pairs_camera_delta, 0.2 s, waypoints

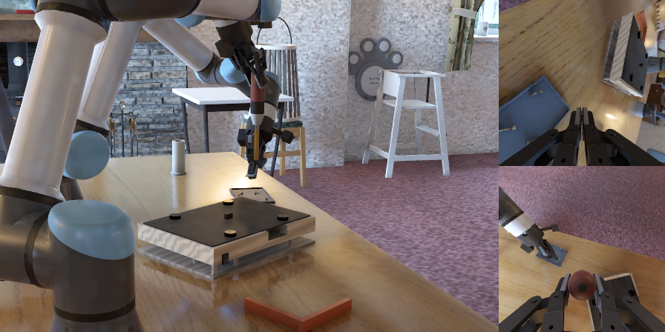R 14 -208 1732, 37 81 45, 57 19 -80, 33. L 9 9 1929, -15 86 -50, -29 -52 -81, 2. Camera 525, 2 -97 -22

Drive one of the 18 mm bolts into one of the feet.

R: position x=+0 y=-1 z=-1 grip=-10 | L: position x=+1 y=-1 z=-6 rotation rx=-2.1 ry=-7.1 rz=+5.0 grip=-1
